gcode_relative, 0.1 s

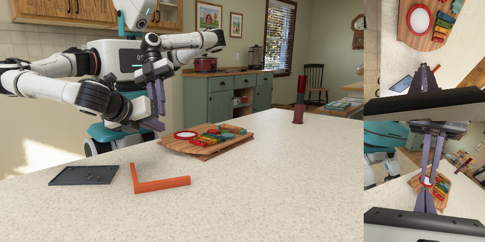R 467 -148 93, -27 84 -47, 82 46 34, 2. L 446 -136 132, 49 -26 -83, 82 46 34, 14. Base. Camera 1026 -543 283, -73 63 -25, 66 75 -2

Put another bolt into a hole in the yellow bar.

T1 G91 G1 X0.0 Y0.0 Z0.0 A0.0 B0.0 C0.0 S2.9
T2 G91 G1 X1.1 Y-1.1 Z-2.9 A0.0 B0.0 C0.2 S11.3
